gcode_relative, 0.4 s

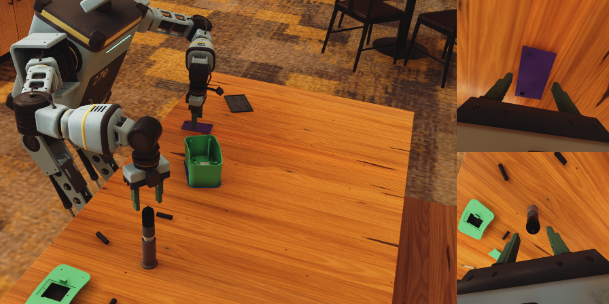R 520 -542 988, 1 0 -100, 60 80 0, 54. L 371 215 798, -1 0 -100, 14 -99 0, 80. Base. Camera 1042 -1597 1923, -24 80 -55, 95 32 6

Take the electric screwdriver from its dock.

T1 G91 G1 X-2.0 Y2.3 Z-51.2
T2 G91 G1 X1.4 Y-0.6 Z-19.0
